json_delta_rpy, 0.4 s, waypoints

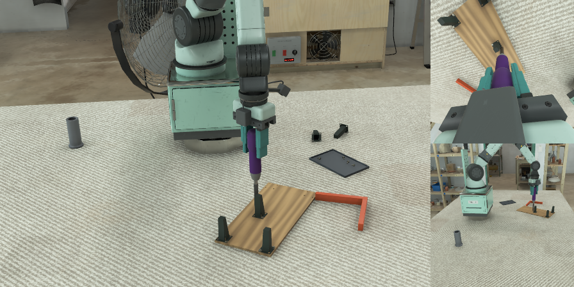R 455 96 183, 0 0 -100, -75 -67 0, 35. Camera 1819 -7 840, -91 0 -42, 3 100 -4

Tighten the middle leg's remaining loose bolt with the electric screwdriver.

{"arm": {"position": {"x": 0.3, "y": 4.0, "z": -4.1}, "rotation": {"roll": 0.1, "pitch": 0.0, "yaw": 0.1}, "grip": 0.27}}
